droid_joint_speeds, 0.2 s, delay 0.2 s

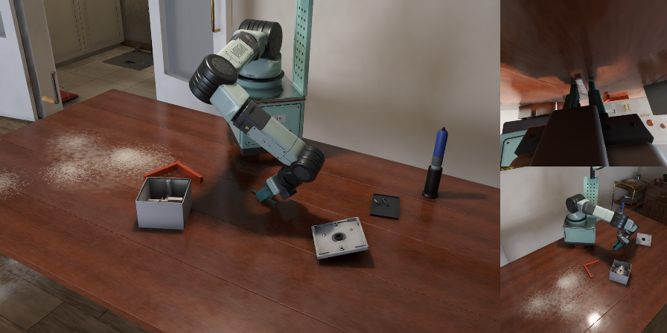R joints -51 88 55 98 -73 93 25, 68 305 18, 33 -59 -73, 87 49 0, 20. Camera 419 1519 820, -21 -85 -49, -97 24 1

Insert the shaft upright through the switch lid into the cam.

[-0.01, 0.00, 0.00, -0.01, 0.00, 0.01, 0.00, 1.00]
